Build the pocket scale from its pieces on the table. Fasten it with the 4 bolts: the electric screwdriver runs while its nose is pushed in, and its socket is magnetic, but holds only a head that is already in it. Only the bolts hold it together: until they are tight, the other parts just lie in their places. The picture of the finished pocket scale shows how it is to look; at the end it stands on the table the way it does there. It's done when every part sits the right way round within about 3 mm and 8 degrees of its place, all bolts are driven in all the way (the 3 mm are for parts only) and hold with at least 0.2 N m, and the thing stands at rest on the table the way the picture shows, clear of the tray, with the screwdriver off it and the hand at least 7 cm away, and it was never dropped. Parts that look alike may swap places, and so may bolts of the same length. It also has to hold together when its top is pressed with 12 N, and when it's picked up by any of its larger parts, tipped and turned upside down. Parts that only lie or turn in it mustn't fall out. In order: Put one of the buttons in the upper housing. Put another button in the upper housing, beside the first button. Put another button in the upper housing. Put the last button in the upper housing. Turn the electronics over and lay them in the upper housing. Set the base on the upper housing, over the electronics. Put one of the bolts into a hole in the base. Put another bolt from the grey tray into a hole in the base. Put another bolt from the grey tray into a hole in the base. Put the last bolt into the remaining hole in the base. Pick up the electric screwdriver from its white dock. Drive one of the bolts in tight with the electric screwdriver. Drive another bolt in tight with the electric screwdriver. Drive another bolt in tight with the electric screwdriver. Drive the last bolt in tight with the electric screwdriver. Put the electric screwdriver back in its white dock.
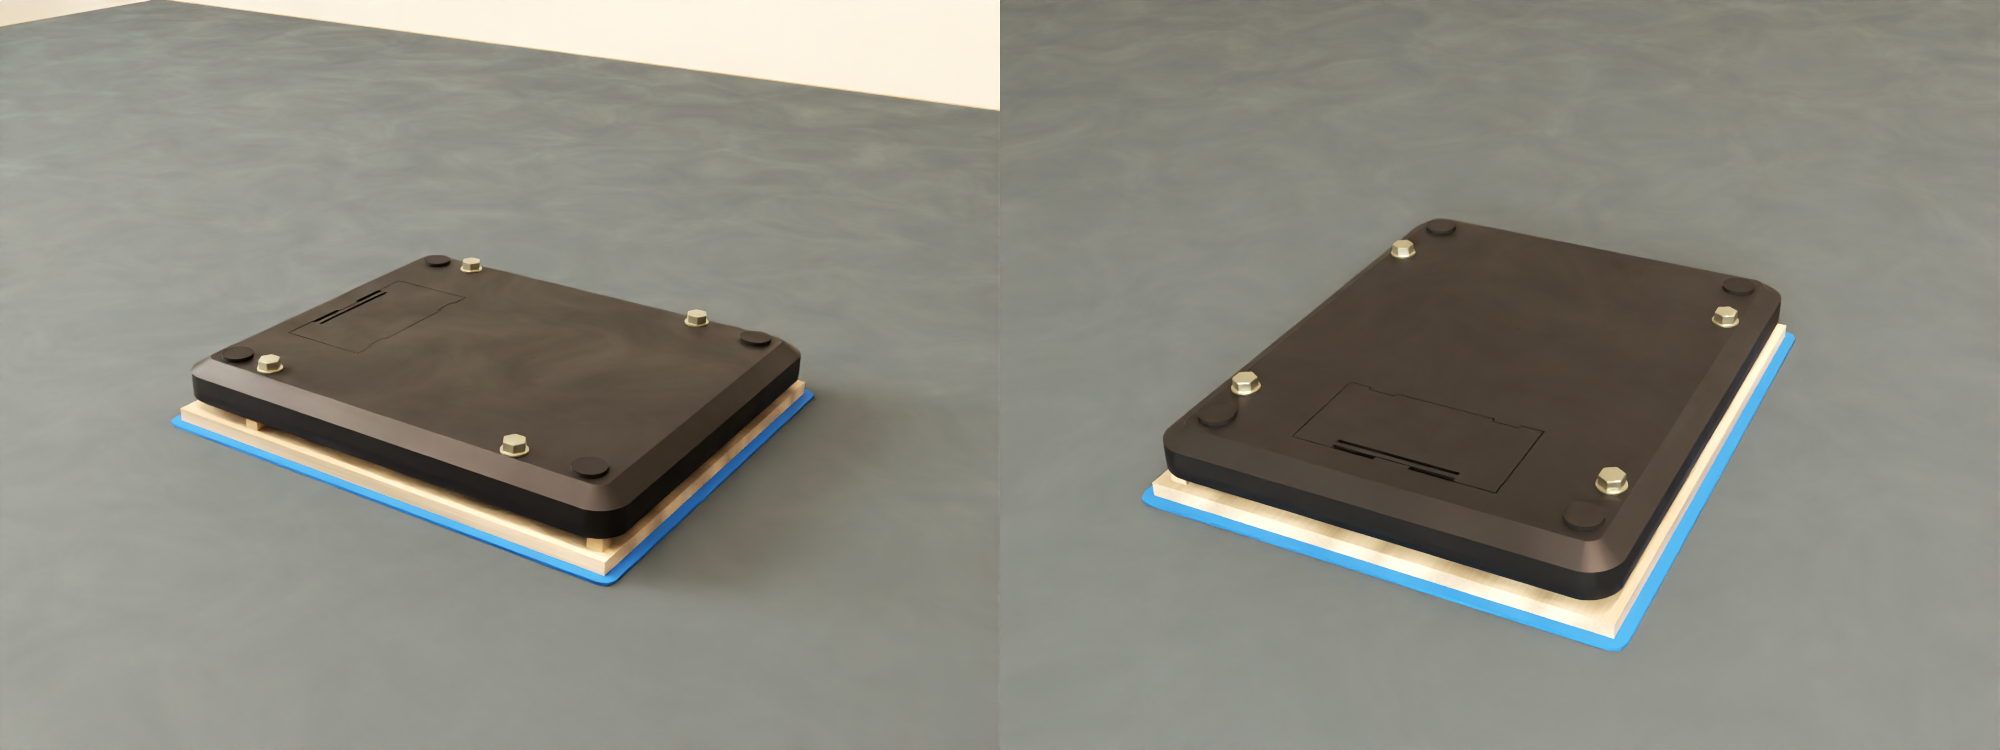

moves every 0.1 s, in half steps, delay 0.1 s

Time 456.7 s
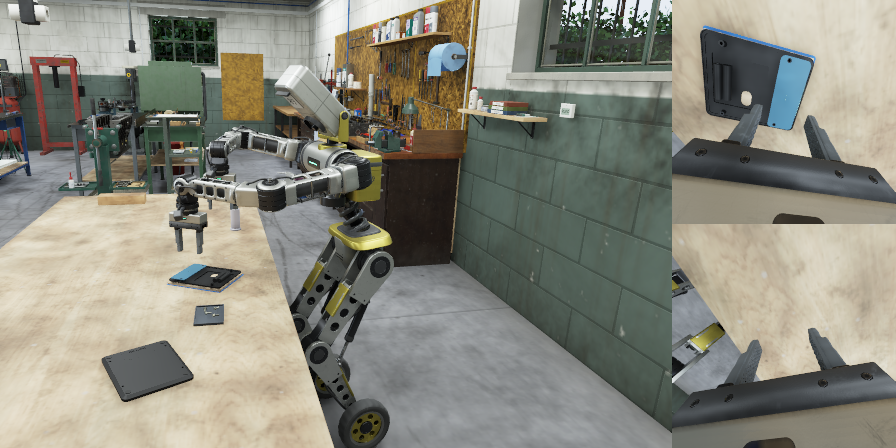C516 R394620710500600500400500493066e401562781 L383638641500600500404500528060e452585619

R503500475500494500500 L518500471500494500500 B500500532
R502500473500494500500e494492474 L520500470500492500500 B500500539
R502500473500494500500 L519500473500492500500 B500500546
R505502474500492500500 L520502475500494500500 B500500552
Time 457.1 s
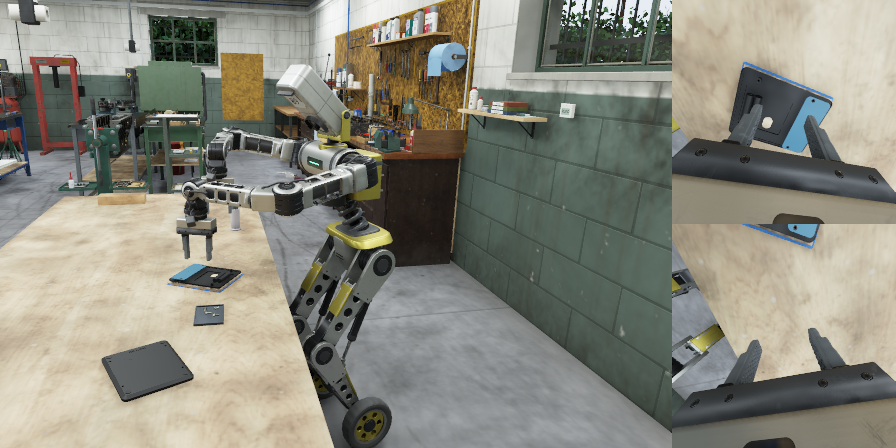C516 R396619692500600500403500477066e394562766 L396638623499600500401500512060e465585610

R505502476500494500500 L521502478500494500500 B500500558
R506500478500494500500 L520500481500494500500 B500500564
R508498482500494500500 L520500481500494500500 B500500569
R508500484500494500500 L521500483 B500500573
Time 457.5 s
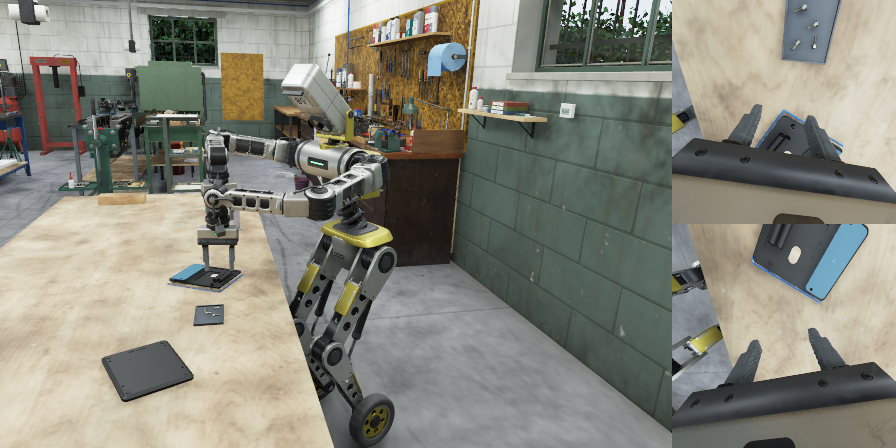C516 R403620668500600501410500456066e387561741 L419638601499600500401499489060e488585601

R508500484 L519498488500496500500 B500500577
R509500485498496501500 L516500491502496499500 B500500580
R506500489 L514500492502496499500 B500500582
R506500493500498500500 L513500495 B500500584
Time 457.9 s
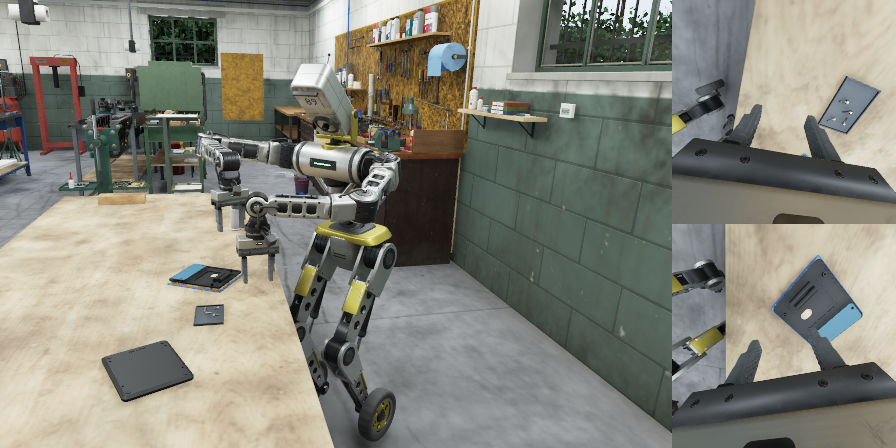C516 R418620643500600500425500434066e384562710 L451638582499600500407500464060e517586598

R507498495500498500500 L510500498500498500500 B500500585
R505498496 B500500585
L504500498 B500500584
L500500500 B500500583
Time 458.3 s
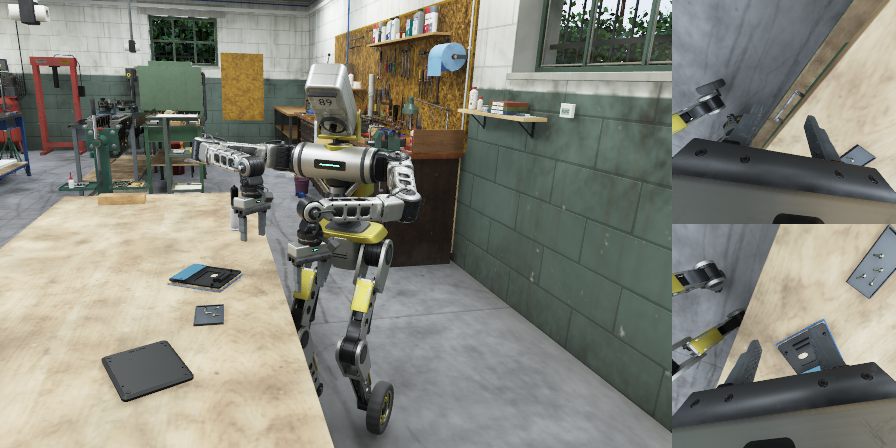C516 R437620625500600500442500418066e390562679 L483638573499600500418499443060e548586605

R497500503 L496500502 B500500581
R495500504 L494500500 B500500578
R493500503500502500500 L491500499499502498500 B500500575
R491500504500504500500 L487500499499504498500 B500500571
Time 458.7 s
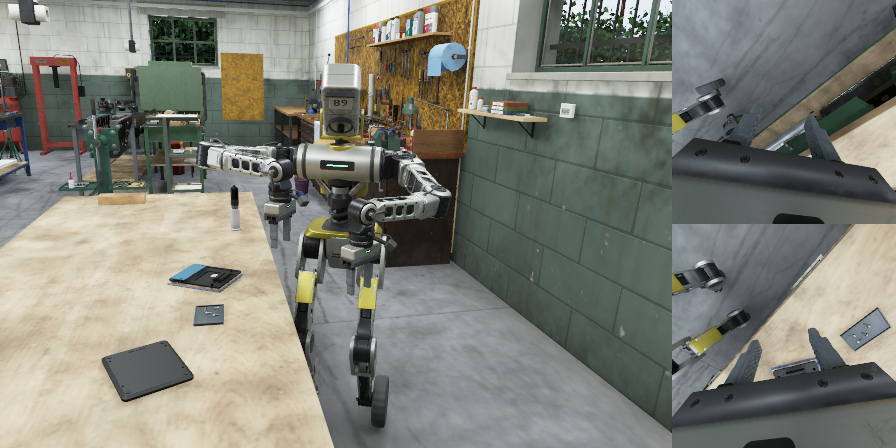C516 R462620610500600500466500406066e401562653 L520638572499600500436499423060e572586619

R489500505 L484500498500504500500 B500500566
R485500506500504500500 L480500498500504500500 B500500561
R483500505500504500500 L478500494500504500500 B500500555
R480500504500506500500 L475500493500506500500 B500500549
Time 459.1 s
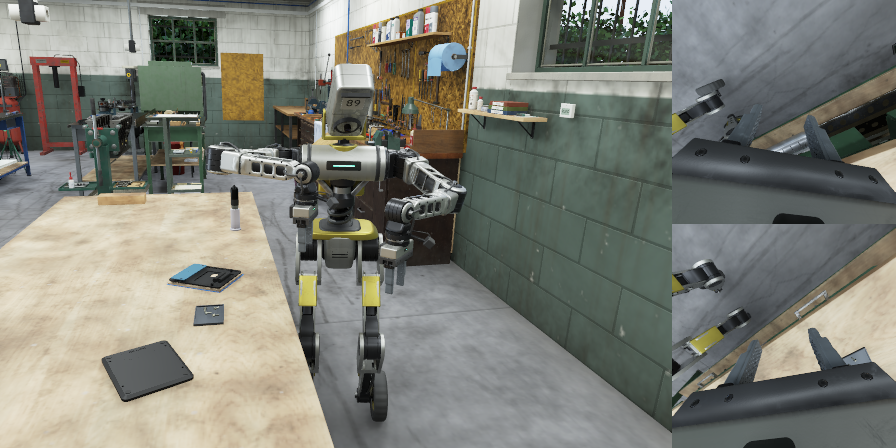C516 R480620604500600500482500402066e412562634 L543638577500600500449500414060e586586633

R478500505500506500500 L473500492500506500500 B500500542
R476500505500506500500 L473498492500506500500 B500500535
R476500504500506500500 L470498491500506500500 B500500527
R474500504500506500500 L468500490500506500500 B500500520
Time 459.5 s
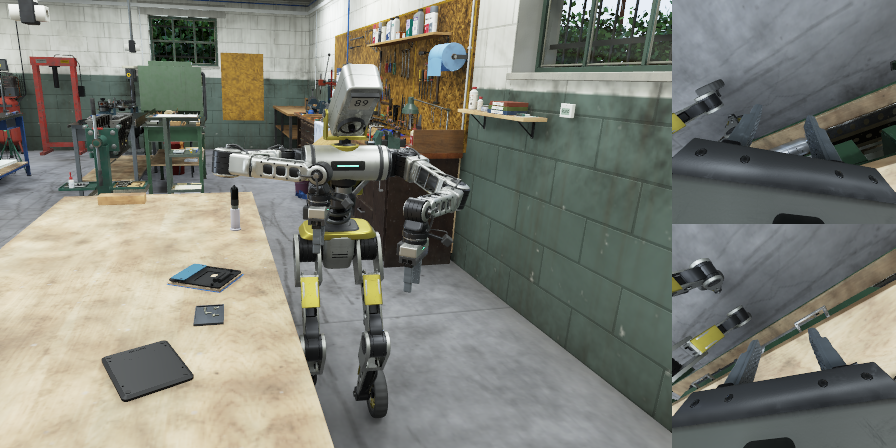C516 R488620603500600500490500401066e419562625 L554638580500600500456500410060e591586641

R474500504500506500500e477494514 L467500488500506500500 B500500512
R474500504500508500500 L468500490499508498500 B501500505
R476500505500506500500 L470500491499508498500 B506500501
R480500504500504500500 L475500491 B516500499
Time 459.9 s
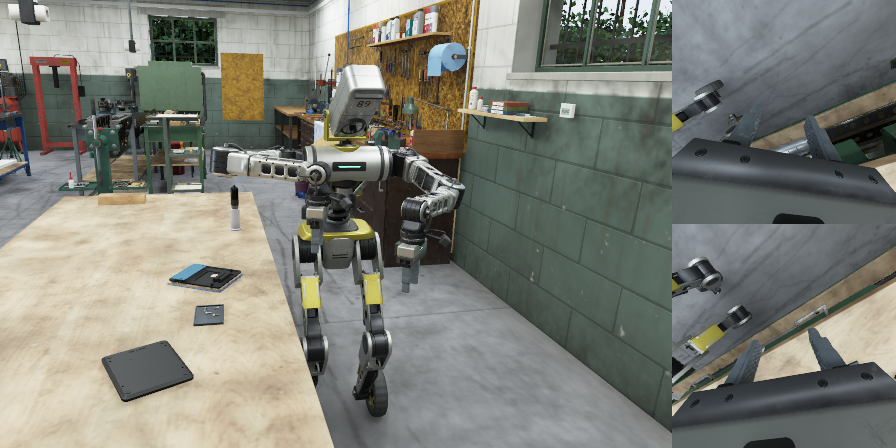C516 R486620603500600500488500401066e418562624 L551638579500600500454500411060e587586642

R487502501500504500500 L486502493501502502500e487492495 B527500500
L493502494501502502500 B537500500
R499502498 L499502498 B546500500
B554500500
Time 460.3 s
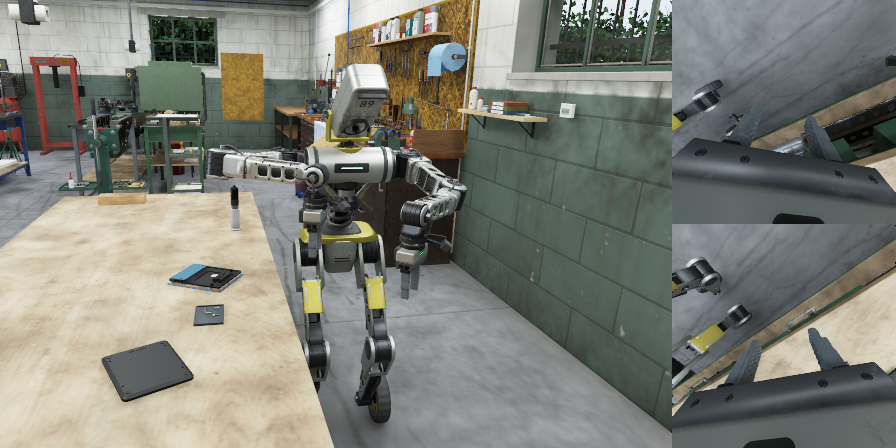C516 R486620591500600500485500401066e417562615 L550638566500600500452500412060e586584631

B560500500
B565500500
B568500500
B569500500
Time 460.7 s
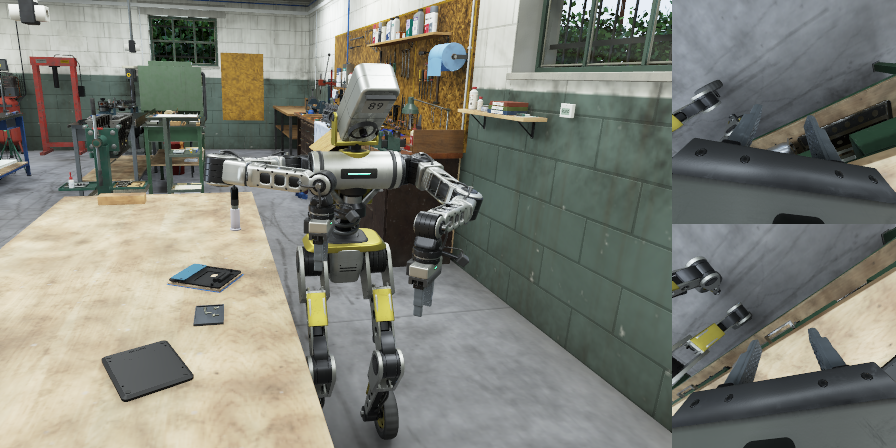C516 R491620565500600500485500401066e422562591 L555638540500600500452500412060e591585606

B568500500
B565500499
B561500499
B555500500
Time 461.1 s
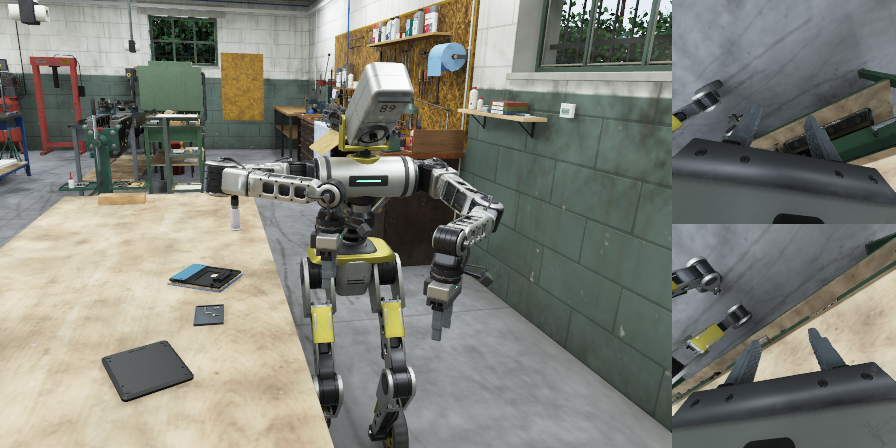C516 R497620537500600500485500401066e428562562 L561638512500600500452500412060e597585578

B548500500
B540500500
B531500500
B520500500
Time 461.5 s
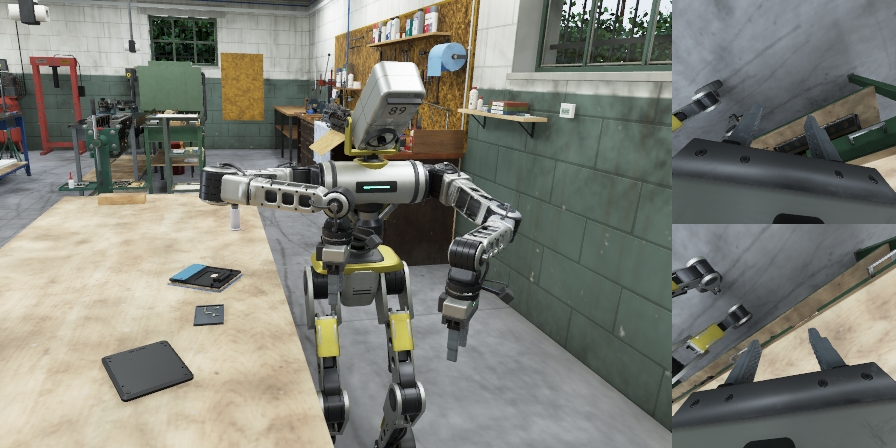C516 R501620518500600500485500401066e432562542 L565639492500600500452500412060e601585557

B509500500
hold
B500500500
B502500500
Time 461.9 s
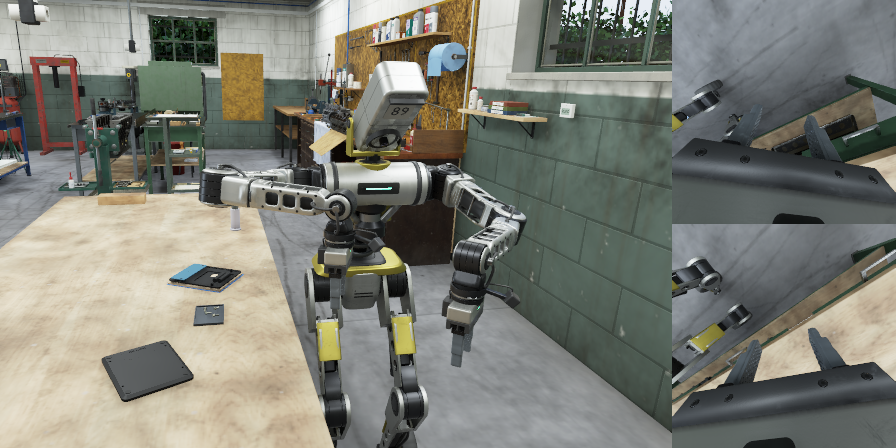C516 R501620514500600500485500401066e433562536 L566638489500600500452500412060e602585551

B504500500
B505500500
B506500500
B507500500
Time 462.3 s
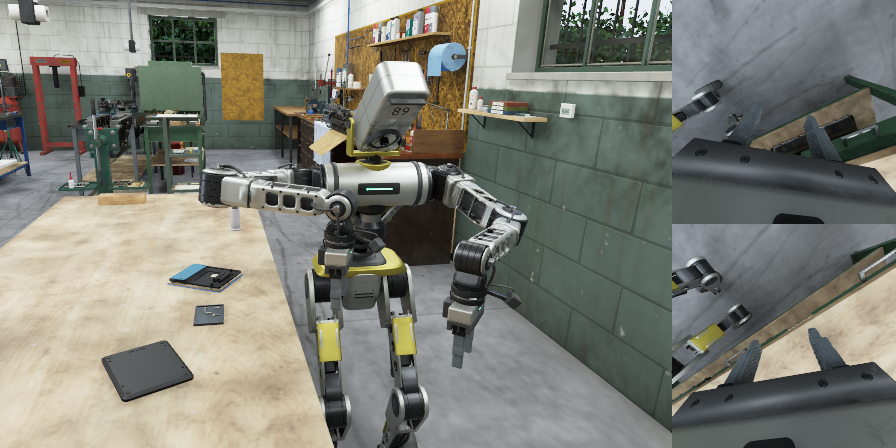C516 R502620513500600500485500401066e433562535 L566638487500600500452500412060e602585550

B508500500
B508500500
B509500500
B509500500
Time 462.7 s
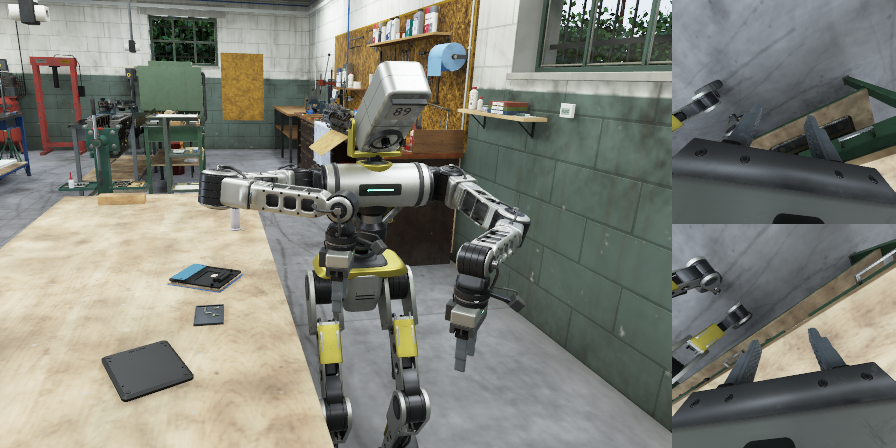C516 R502620509500600500485500401066e434562532 L567638484500600500452500412060e603585547

B510500500
B510500500
B511500500
B511500500
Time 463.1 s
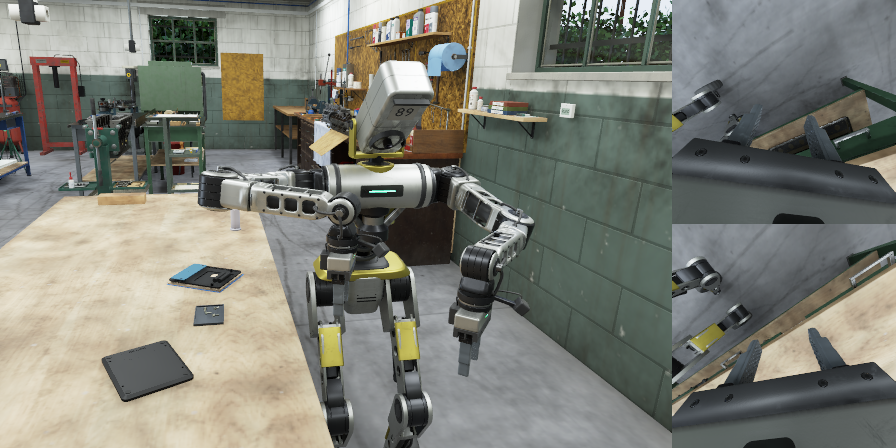C516 R503620506500600500485500401066e435562528 L567638480500600500452500412060e603585543

B511500500
B511500500
B510500500
B510500500
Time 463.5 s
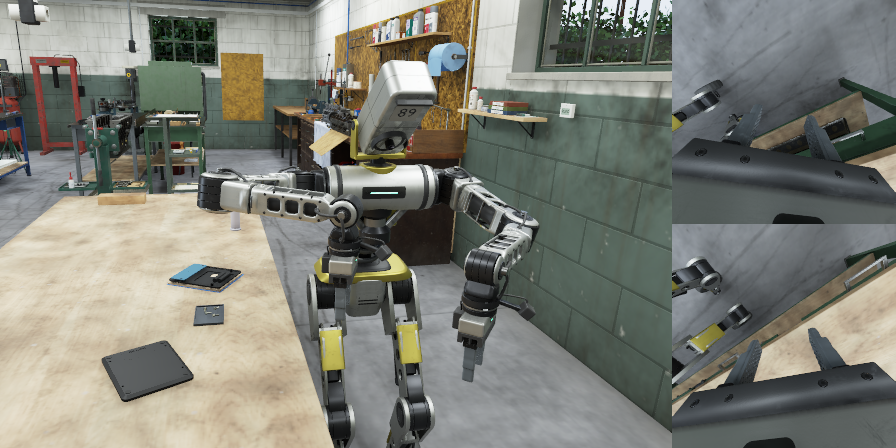C516 R504620501500600500485500401066e436562523 L568638475500600500452500412060e604585538

B510500500
B510500500
B509500500
B508500500
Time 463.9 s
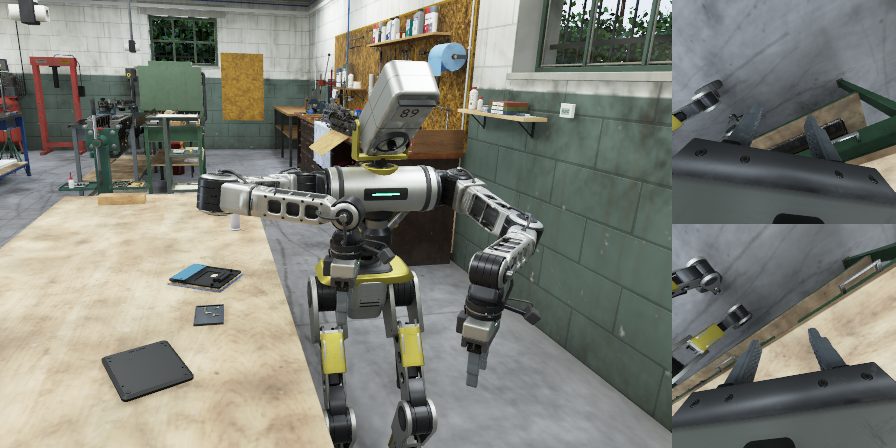C516 R505620496500600500485500401066e436562519 L569638471500600500452500412060e605585534

B508500500
B507500500
B506500500
B505500500
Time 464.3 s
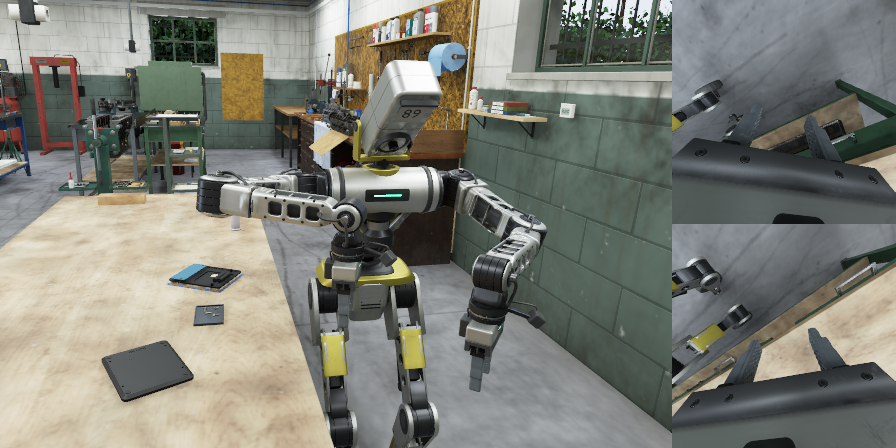C516 R505620494500600500485500401066e437562516 L570638468500600500452500412060e606585531

B504500500
hold
B501500500
hold
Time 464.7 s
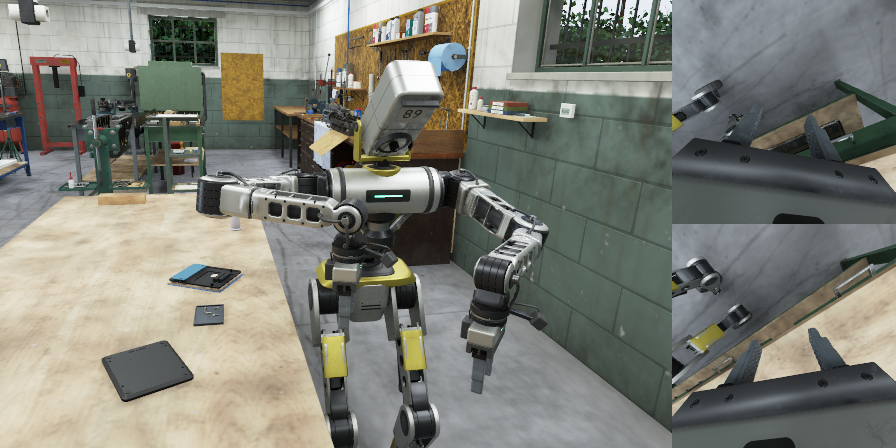C516 R506620492500600500485500401066e437562514 L570638467500600500452500412060e606585529

hold
hold
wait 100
B501500501
R502500499 L503500501 B510500504
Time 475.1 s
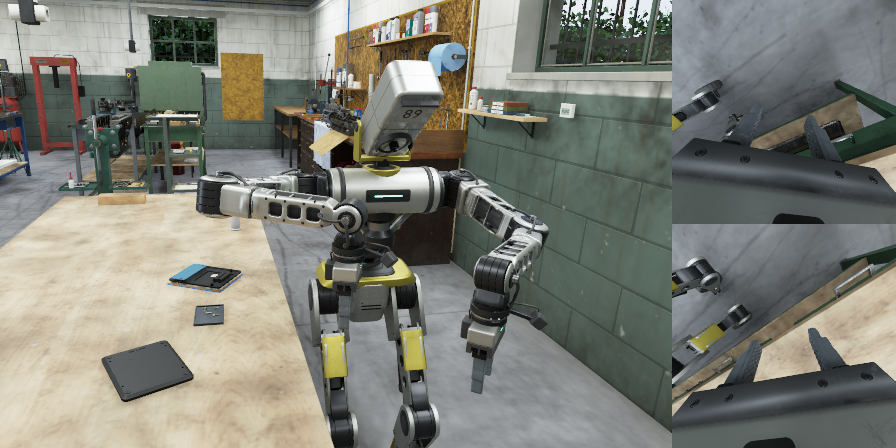C516 R506620492500600500485500401066e437562514 L570638467500600500452500412060e606585529

R508500499500498500500 L510500503500498500500 B525500511
R517502493500496500500 L520504502500496500500 B540501518
R520502492500494500500 L526504505500494500500 B547501522
R516500496 L518502506 B545500520
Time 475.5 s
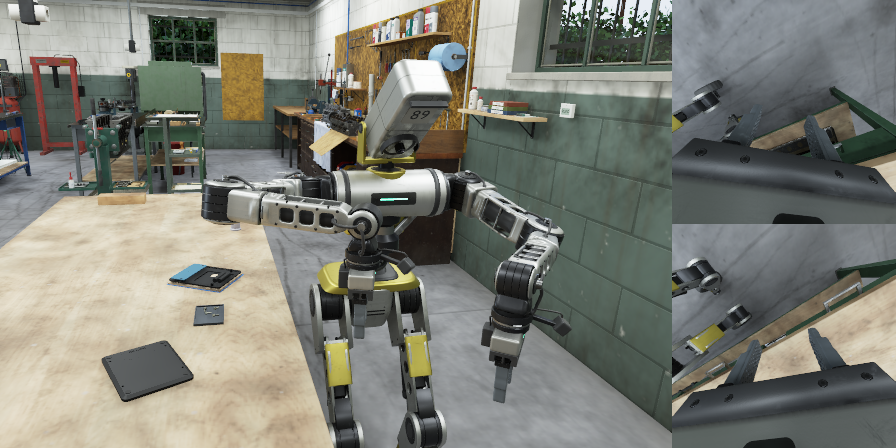C516 R515620479500600499491499400066e443562502 L581638458500600499457499410060e612585523

R503500501 L503500503 B533500514
R491500504500502500500 L488498498500502500500 B515500506
R481498506500504500500 L478496494500504500500 B501500497
R473496509500508500500 L468494491500508500500 B496500487
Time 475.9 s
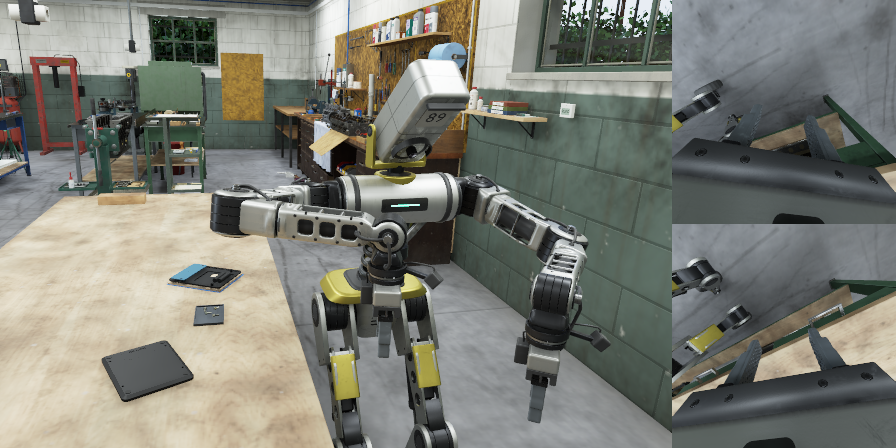C516 R522620467500600500495500400066e452562483 L588639448500600500460500408060e620585513

R467500505500510500500 L460498486500510500500 B496501476
R465502504500510500500 L456502483500510500500 B496501465
R462500507500508500500 L455500484500508500500 B496500456
R463498509500508500500 L454498489500508500500 B496500447
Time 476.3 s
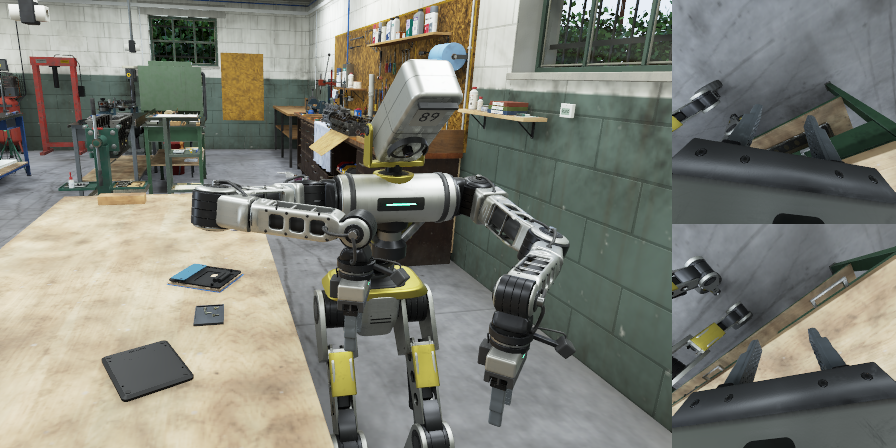C516 R506620472500600500480500402066e440562494 L569639443499600500447500415060e608585507

R467500509500508500500 L458500491500508500500 B495500440
R472500511500508500500 L463500494500508500500 B494501433
R477500512500508500500 L466498497497508499500 B493501427
R480500510500506500500 L470498500497506499500 B492500423
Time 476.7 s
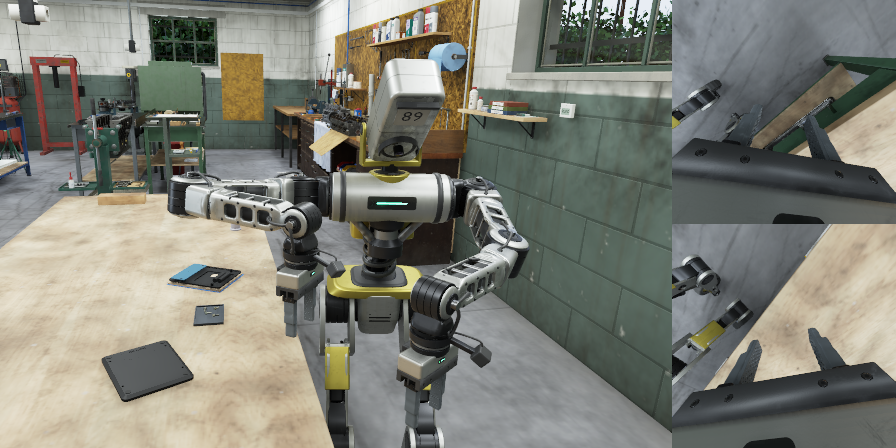C516 R480620484500600500457500410066e421563519 L534638441499600501428500430060e583584497

R482500509500504500500 L477500501500504500500 B492500421
R486500508500504500500 L482500503500504500500 B492501419
R493500505 L490500502 B492501419
B493501421
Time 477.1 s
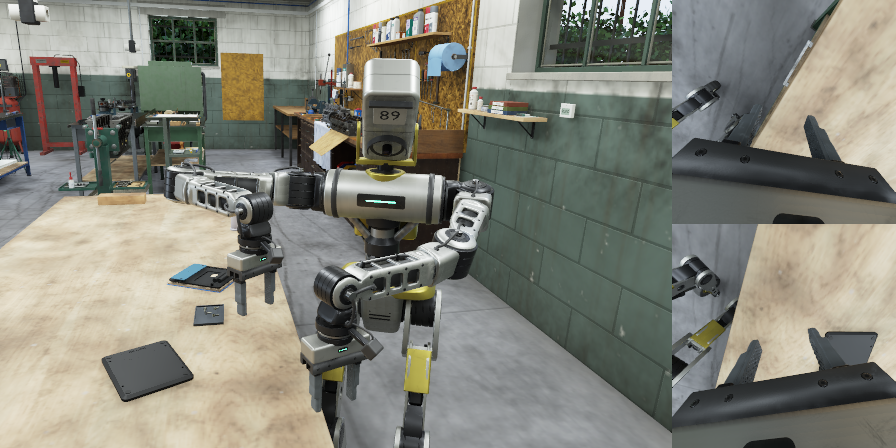C516 R455620505500600500434500425066e408564554 L496638450500600500412500452060e557583493

R502500499 L502500499 B493500424
R505500496500498500500 L507500497 B493500428
R508500493 L513500495500498500500 B493500433
R510500487500496500500 L518500491500496500500 B494501440
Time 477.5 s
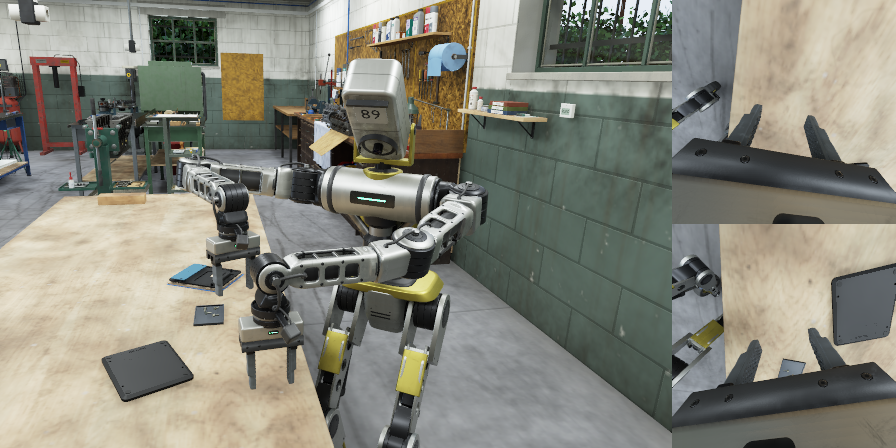C516 R441620527500600500419500441066e405564586 L468638463500600500404500473060e536583492

R513500479500494500500 L524502486501494502500 B495501448
R514500477500494500500 L529500482501492502500 B496500457
R515500474500492500500e506488467 L533500480500492500500e533498476 B497500466
R515500472500492500500 L533500480500492500500 B498500476
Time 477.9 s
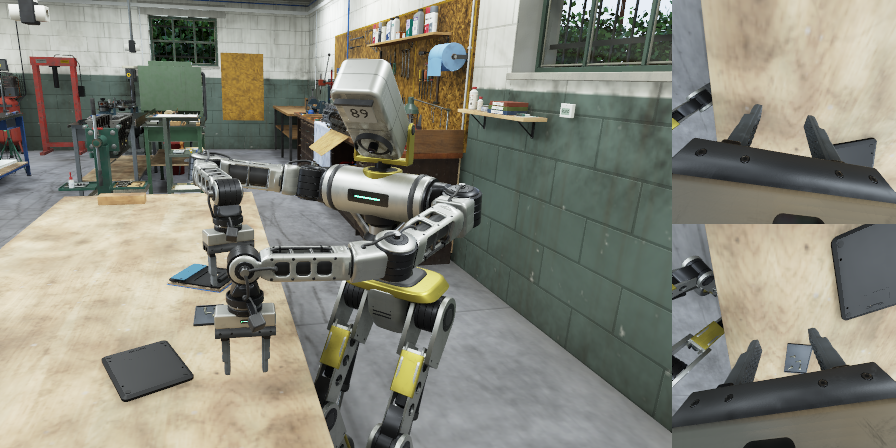C516 R437620539500600500414500450066e408564604 L457638472499600500402499482060e527584491

R516498470501492502500 L536500477500492500500 B499500487
R518500469503490501500 L540502475500490500500
R516500470500490500500 L536500477500492500500
R512500478 L525500483502494499500
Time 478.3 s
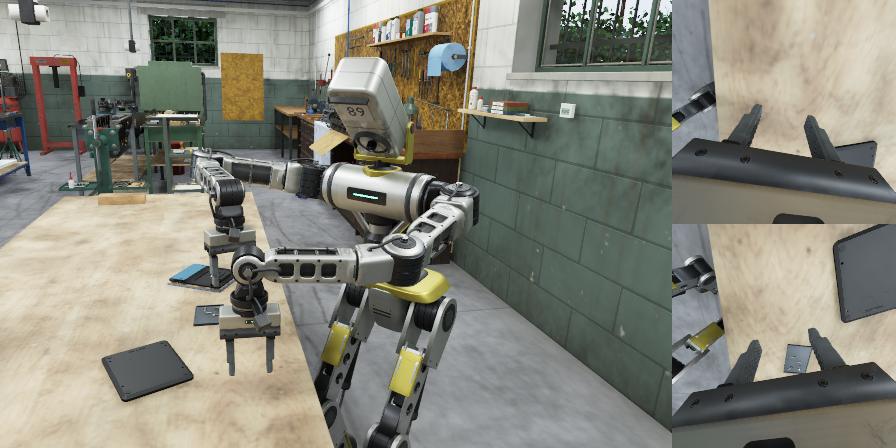C516 R438620536499600501415500447066e410562603 L461638470499600500402499479060e531584486

R506500489500498500500 L512500493
L504500498500498500500
L502500499
hold
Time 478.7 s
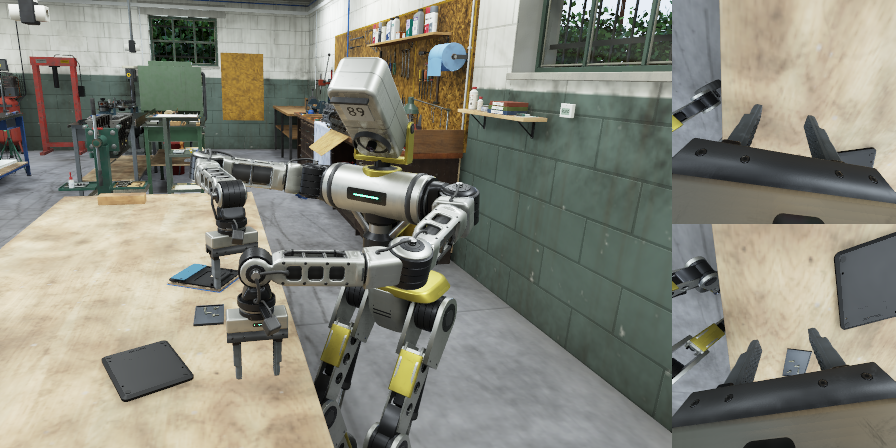C516 R440620533499600500416500445066e410562599 L464638469500600500403500477060e534585484

hold
L502500499
hold
L500500500
L498500501
hold
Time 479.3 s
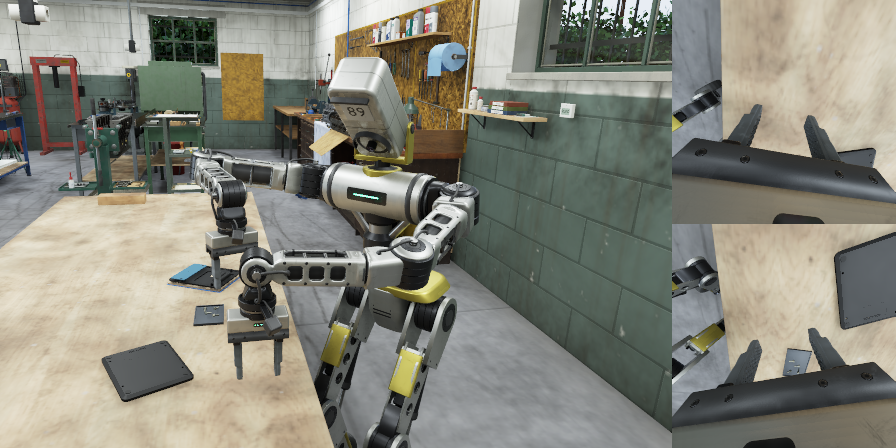C516 R440620534500600500416500445066e410562599 L464638469500600500403500477060e535585484

hold
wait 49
R497498499500500500518
R490482497
R477472492500498500500
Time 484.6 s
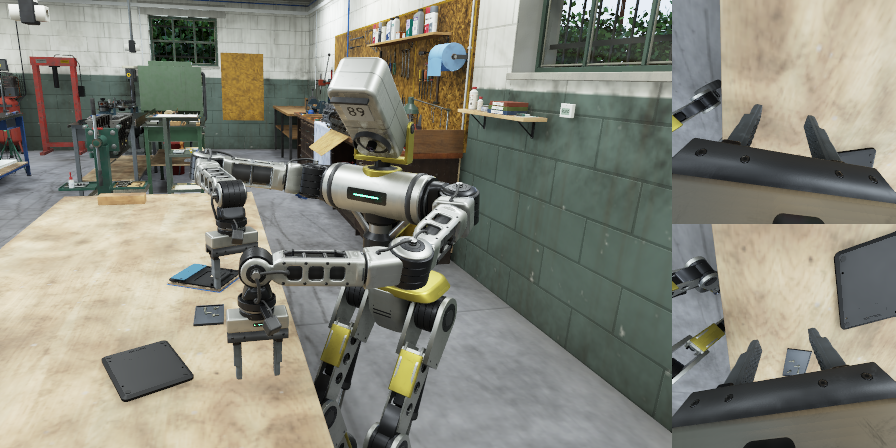C516 R439620533500600500416500445077e410562599 L464638469500600500403500477060e534585484

R452496483
R428532473500498500500
R418550469500498500500
R417550467500496500500
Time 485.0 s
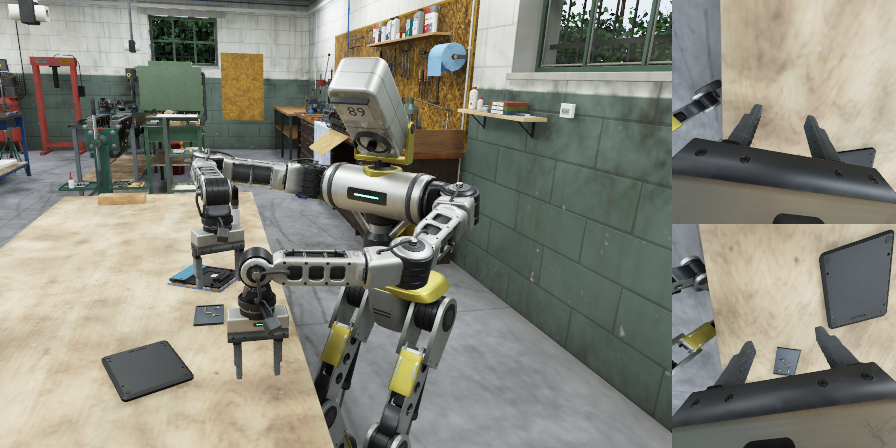C516 R430619530500600501417500444084e410563599 L464638469500600500403500477060e534585484

R417550467
R417552467498496501500e505520474
R417554465
R418552462498498501500
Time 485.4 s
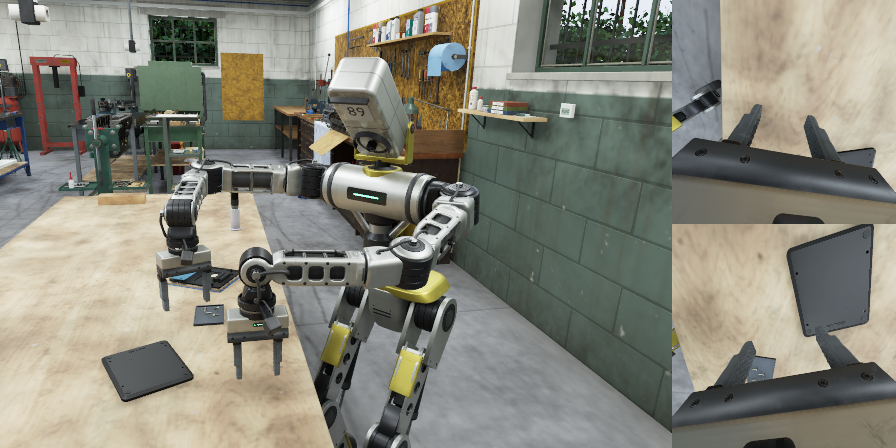C516 R412630523500600501418501442084e411568595 L464638469500600500403500477060e534585484

R418552464498496501500
R424552466
R439556473
R459558480
